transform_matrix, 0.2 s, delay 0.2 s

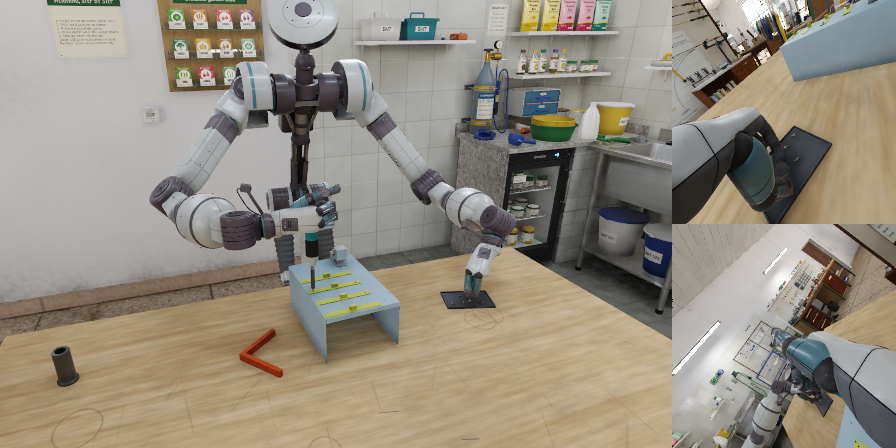R 685 -112 363, -54 84 3, 84 54 1, 0, tips 86 116 98, 32 53 87, 7 52 87. L 720 331 15, -4 -10 -99, -71 70 -5, 0, tips 24 -45 133, 27 -71 135, 9 -54 92. Base. Camera 1755 -470 752, -88 30 -37, 33 94 -1
right matrix: 0.006 0.841 -0.541 0.685 -0.032 0.541 0.840 -0.112 0.999 0.012 0.031 0.363; gripper: 0.000; thumb: 0.086 0.116 0.098; index: 0.032 0.053 0.087; middle: 0.007 0.052 0.087
left matrix: -0.705 -0.708 -0.036 0.720 -0.702 0.705 -0.100 0.331 0.096 -0.045 -0.994 0.015; gripper: 0.000; thumb: 0.024 -0.045 0.133; index: 0.027 -0.071 0.135; middle: 0.009 -0.054 0.092
base: 0.000 0.000 0.000

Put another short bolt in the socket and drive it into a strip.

right matrix: 0.001 0.841 -0.541 0.685 -0.024 0.541 0.841 -0.113 1.000 0.013 0.021 0.360; thumb: 0.083 0.118 0.098; index: 0.032 0.054 0.080; middle: 0.007 0.054 0.080
left matrix: -0.705 -0.708 -0.036 0.720 -0.702 0.705 -0.100 0.331 0.096 -0.045 -0.994 0.016; middle: 0.009 -0.054 0.093
